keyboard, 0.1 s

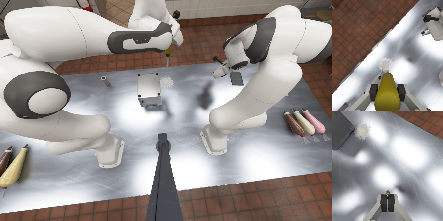R 359 763 631, -61 79 10, 54 32 78, 2. L 14 469 619, 29 90 34, 75 1 -66, 32. Camera 889, 0 92 39, 100 0 0

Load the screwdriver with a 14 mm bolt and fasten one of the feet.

R> a22 r6 s1 i2 q1 j3 x1 L> d8 w4 q1 x32
